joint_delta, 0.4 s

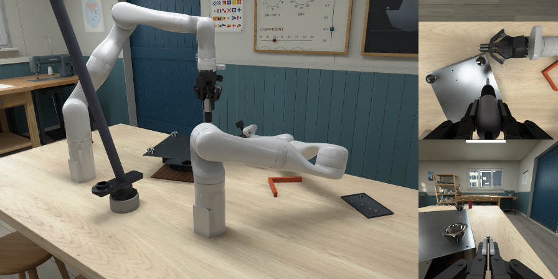R joints -36 107 -80 87 10 36 101, 567 -20 92, 0 100 -9, 100 0 0, 2. L joints 28 34 -28 68 16 81 -55, 445 -32 283, 0 0 -100, 0 -100 0, 31. Camera -679 -907 599, 75 58 -31, 61 -79 -2

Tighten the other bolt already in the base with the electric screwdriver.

R500500500500500500500499 L498501500506500493500490
